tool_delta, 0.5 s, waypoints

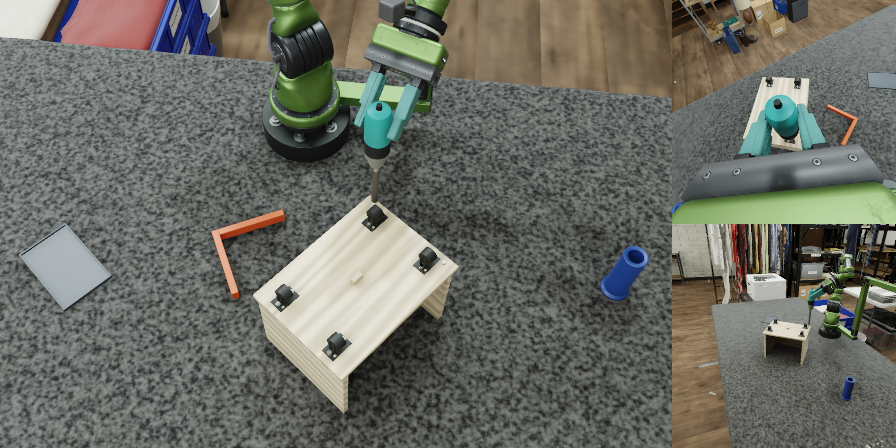R 48 745 617, -38 59 -72, -88 1 47, 37. Camera 1108, -1 85 53, 100 1 0

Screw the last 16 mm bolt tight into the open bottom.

R497501503500500500490
